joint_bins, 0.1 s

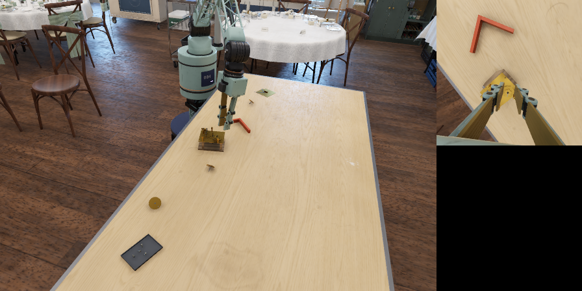R joints 26 52 71 -9 54 -106, 885 -472 128, -1 -14 -99, 100 -8 0, 32. Torso joints 57. Base. Camera 1776 -1252 867, -62 52 -59, 63 78 2

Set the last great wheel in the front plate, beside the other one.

128 127 128 128 129 128 87 128 128 128 128
